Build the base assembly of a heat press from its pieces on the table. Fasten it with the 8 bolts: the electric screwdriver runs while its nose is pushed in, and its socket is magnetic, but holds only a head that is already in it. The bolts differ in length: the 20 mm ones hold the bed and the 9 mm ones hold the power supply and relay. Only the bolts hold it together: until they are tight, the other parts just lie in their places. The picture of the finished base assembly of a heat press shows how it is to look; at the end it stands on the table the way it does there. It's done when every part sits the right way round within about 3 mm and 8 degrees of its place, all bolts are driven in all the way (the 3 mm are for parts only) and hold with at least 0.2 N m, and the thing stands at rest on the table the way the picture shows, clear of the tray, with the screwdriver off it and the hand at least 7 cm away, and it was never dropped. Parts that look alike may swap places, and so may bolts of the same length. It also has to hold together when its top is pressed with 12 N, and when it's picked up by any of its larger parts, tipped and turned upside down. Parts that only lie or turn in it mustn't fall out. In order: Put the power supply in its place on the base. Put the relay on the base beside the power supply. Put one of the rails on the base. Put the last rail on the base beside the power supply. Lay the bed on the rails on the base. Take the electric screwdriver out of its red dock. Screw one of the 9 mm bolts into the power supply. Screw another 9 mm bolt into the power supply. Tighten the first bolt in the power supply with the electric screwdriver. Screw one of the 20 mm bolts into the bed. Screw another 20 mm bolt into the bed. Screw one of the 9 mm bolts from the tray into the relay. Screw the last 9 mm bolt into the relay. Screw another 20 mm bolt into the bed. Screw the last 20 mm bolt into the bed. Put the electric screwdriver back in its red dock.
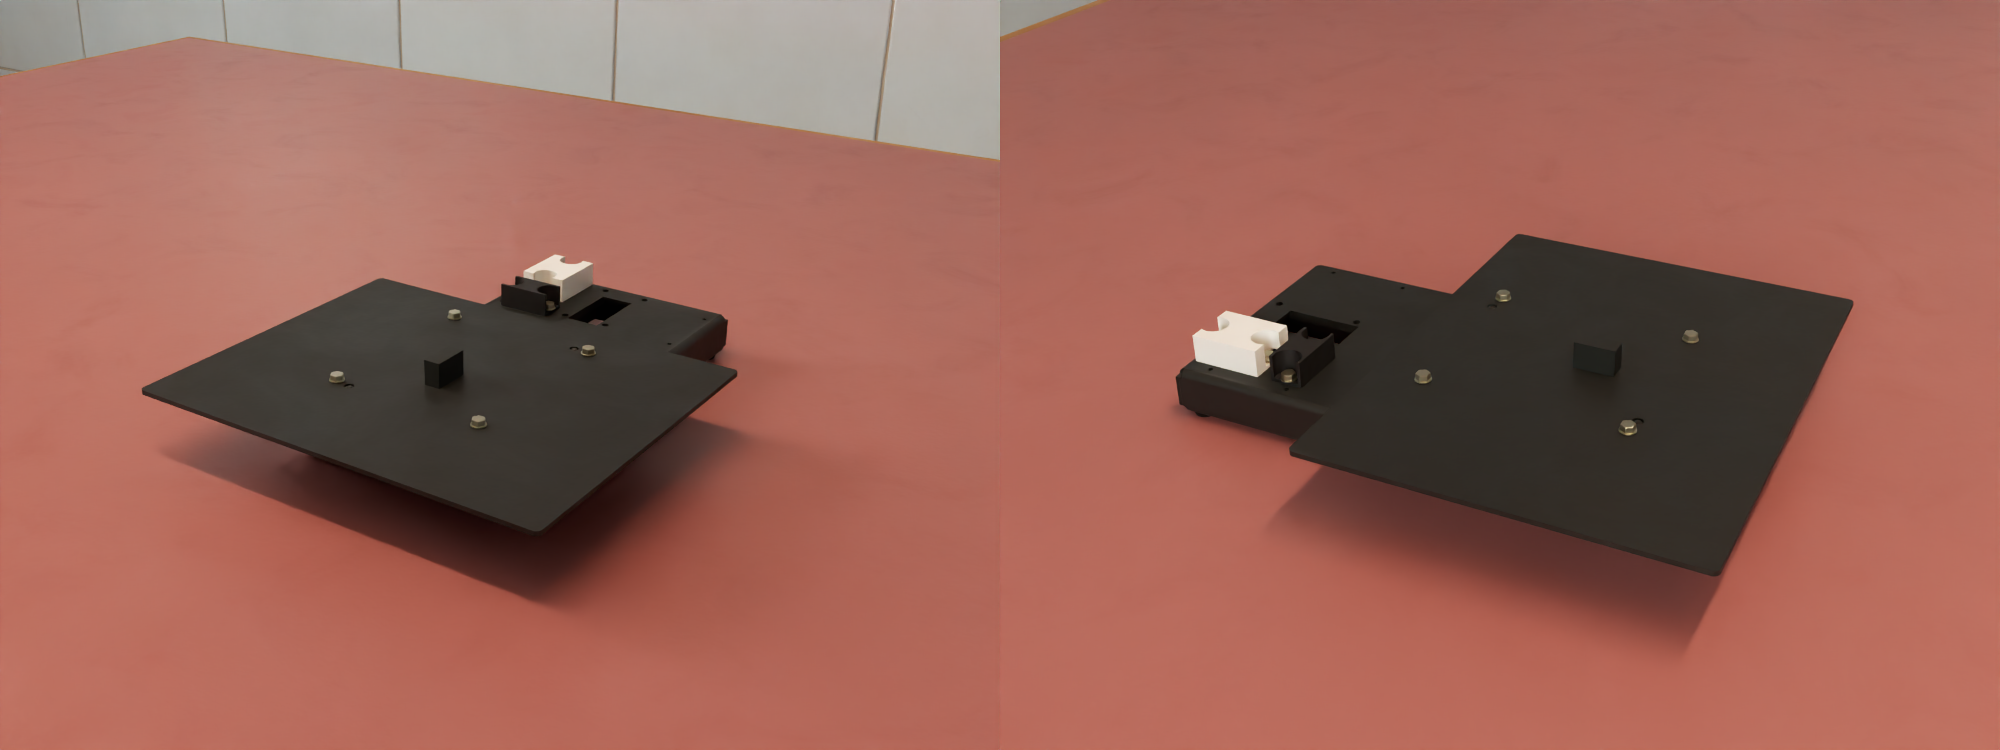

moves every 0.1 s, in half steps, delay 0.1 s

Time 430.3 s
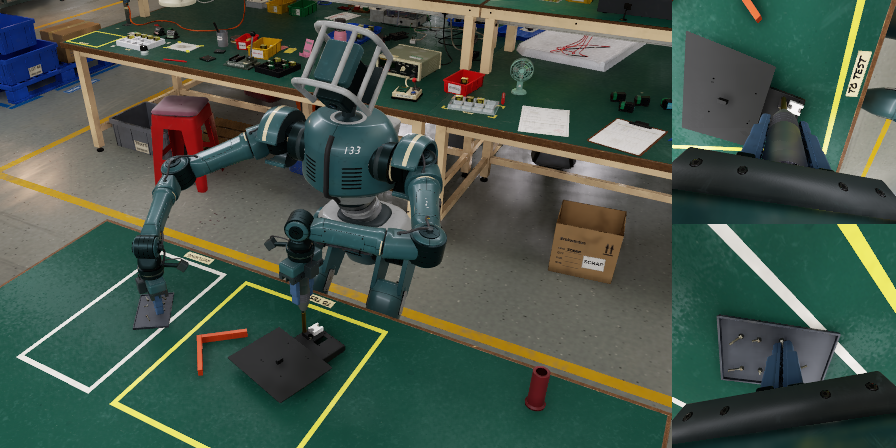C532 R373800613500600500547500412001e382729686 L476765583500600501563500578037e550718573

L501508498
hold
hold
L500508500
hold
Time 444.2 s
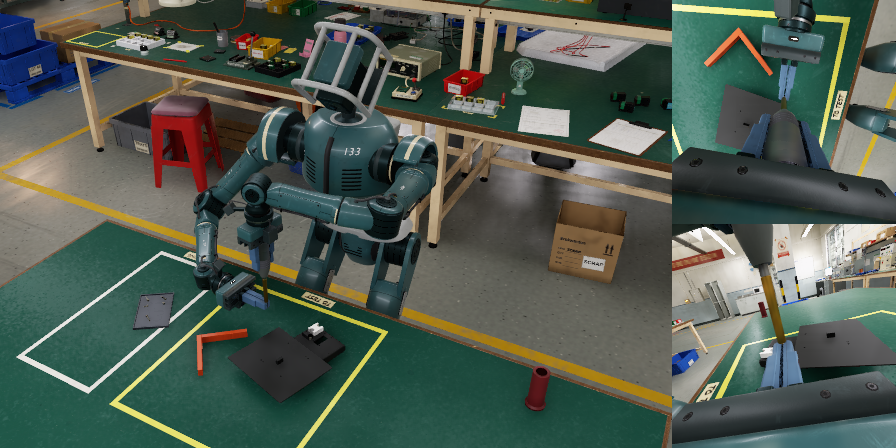C532 R452777591582501443443500418001e399764696 L452745591500600502563499578037e525702578

L500496500
L501494498
L501496498
hold
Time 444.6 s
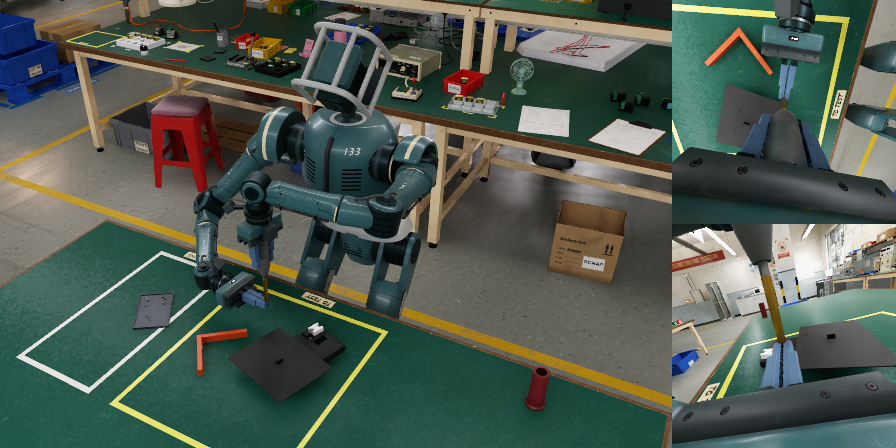C532 R452776591583500444444499417001e399764696 L452743591500600501563499577037e524701578

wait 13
L500500500
hold
hold
hold
hold
hold
hold
R500498500498500499514
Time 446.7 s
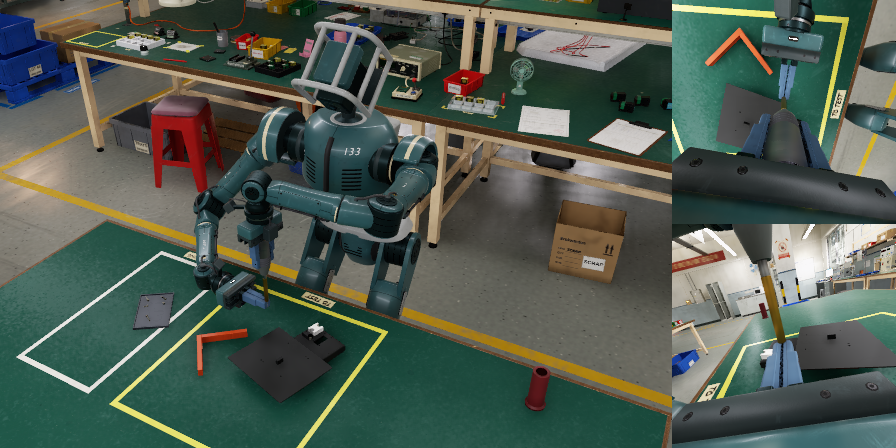C532 R452776591583500444444500417001e399764696 L452743591500600501563499578037e525701578

R500498500498500499512
hold
R498498499500500500500
hold
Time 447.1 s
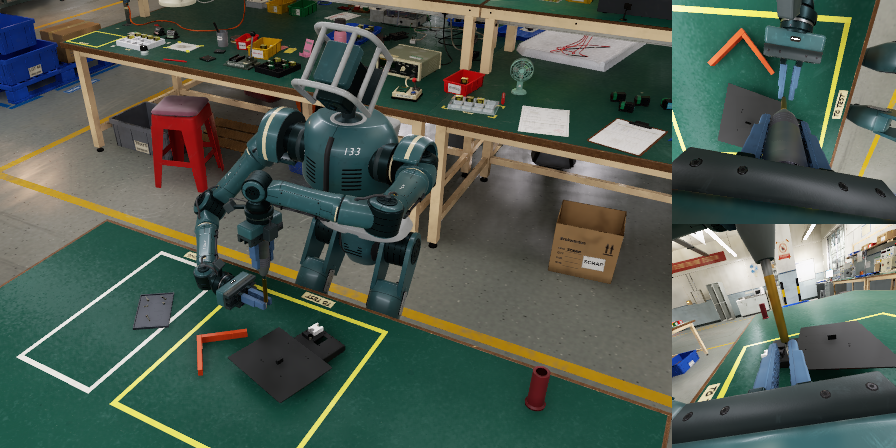C532 R453776591583500444444499417013e400764696 L452743591499600500563501578037e525701578

R497498501
R495500504
R488500507503500499500 L503498495
R478500512508500498495 L505494484
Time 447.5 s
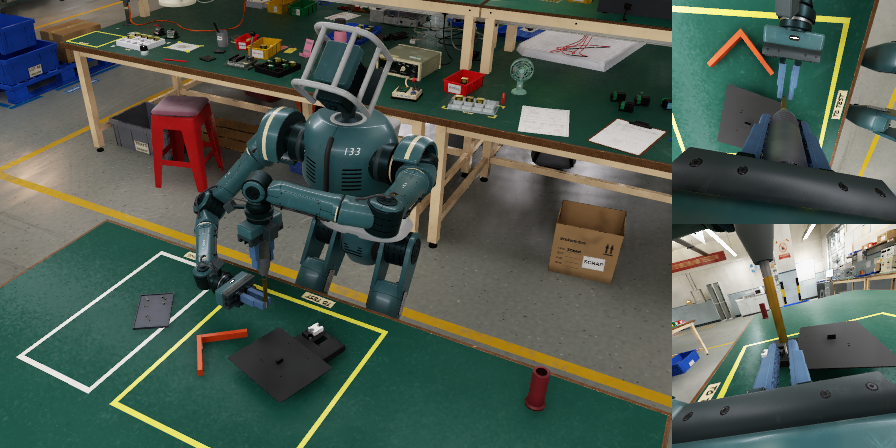C532 R451776592583500444444500417013e399764697 L452744591500600501563500577037e525701578

R467502514522502495500 L506490468
R459502516536502492500e462458514 L510486452
R452500514552504491500 L513488432
R450502510563508488500 L519492417
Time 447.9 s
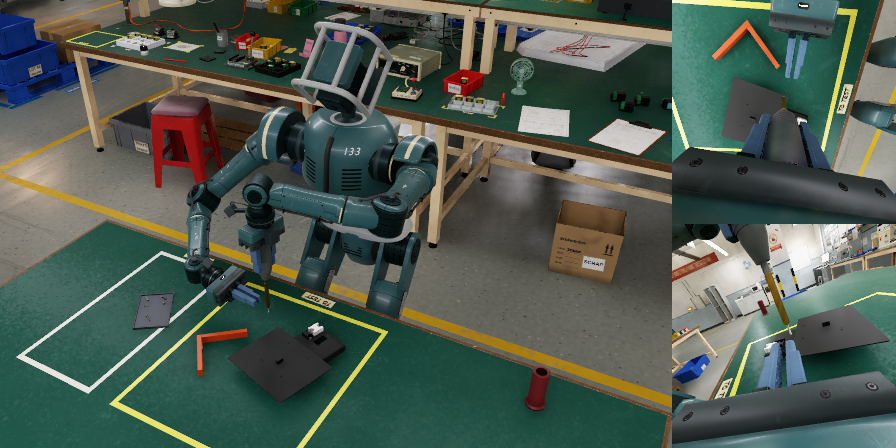C532 R443776595582510444443523421007e392755699 L454742581500600501563499578037e528701577

R451502506568512487500 L522498412
R451504506569514486500 L522500412
R448506507568518487500 L519506412
R448508507570522488500 L520510411
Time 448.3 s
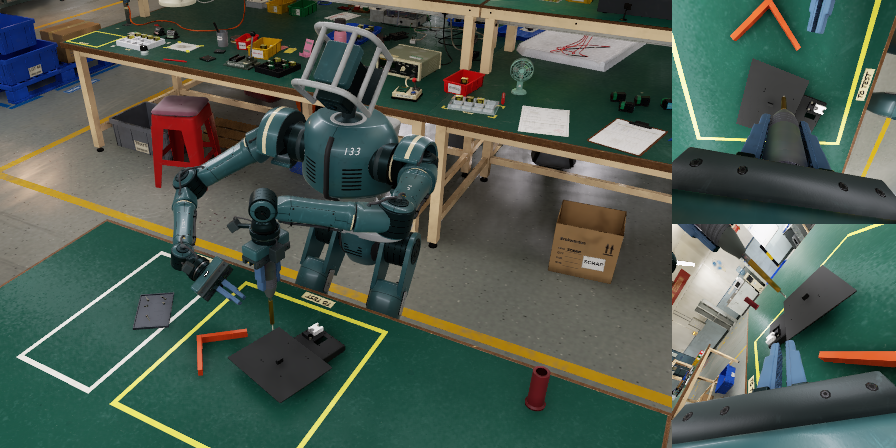C532 R432777596578531446440561449007e384743699 L459742563500600501563499577037e531701576

R448508507569526490500 L521516413
R450508508567528489500 L520522422
R448508509564532489500 L516528436
R447508508563534491500 L512530453
